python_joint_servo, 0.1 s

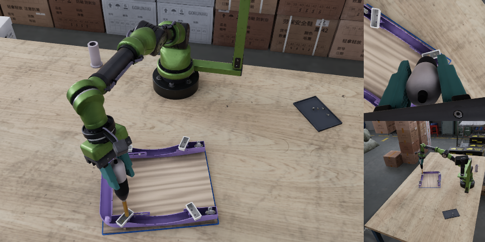R joints 1 54 -18 32 -4 109 75, 600 -8 221, 14 27 -95, 87 -50 -1, 36. Camera 1114 230 961, -69 -13 -71, -18 98 0
arm.servo_j([0.024, 0.948, -0.313, 0.559, -0.069, 1.904, 1.303])
arm.gripper.move(0.036)

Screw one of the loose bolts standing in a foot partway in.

arm.servo_j([0.024, 0.947, -0.313, 0.558, -0.069, 1.905, 1.303])
arm.gripper.move(0.000)
